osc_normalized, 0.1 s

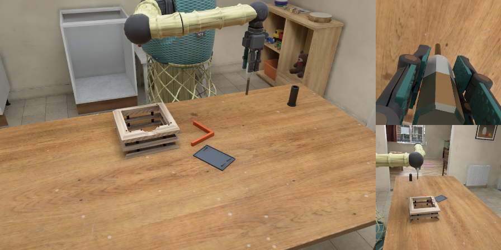R 663 -2 285, 0 0 -100, 100 -9 0, 31. Base. Camera 1705 -862 816, -74 39 -54, 46 89 1

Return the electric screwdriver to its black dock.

[-0.008, 0.129, -0.004, 0.000, -0.003, 0.090, 1.00, 0.000, 0.000, 0.000]
